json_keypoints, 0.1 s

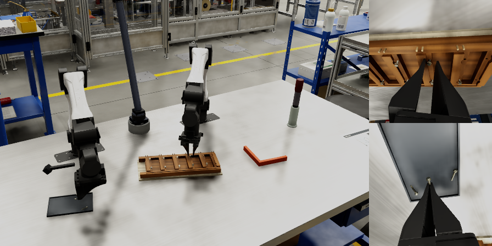R 375 -399 32, 1 1 -100, -96 29 -1, 2. L 346 66 44, 20 -16 -97, 63 78 0, 17. Camera 1417 -640 873, -75 47 -48, 52 85 2
{"right": {"points": [374.3, -400.7, 152.1, 385.7, -402.6, 32.1, 365.0, -396.2, 32.0]}, "left": {"points": [322.7, 84.8, 160.0, 358.1, 80.0, 44.0, 334.9, 51.3, 44.0]}}

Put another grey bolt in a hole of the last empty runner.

{"right": {"points": [366.8, -385.5, 159.1, 378.6, -382.4, 39.3, 360.3, -374.2, 39.4]}, "left": {"points": [322.9, 85.3, 160.0, 359.4, 81.6, 43.9, 333.6, 49.8, 44.0]}}
